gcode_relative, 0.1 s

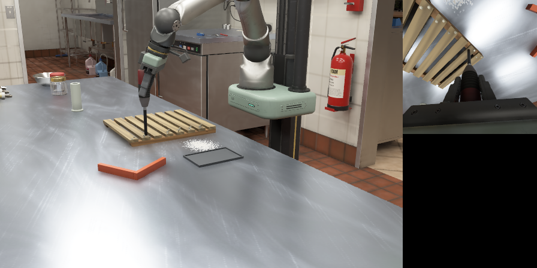R 646 261 169, 27 -21 -94, 62 78 1, 35. Base. Camera 1147 1540 455, -46 -84 -30, -88 48 0

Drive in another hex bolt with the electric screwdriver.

G91 G1 X0.0 Y0.0 Z0.0 A0.0 B0.0 C0.0 S25.3
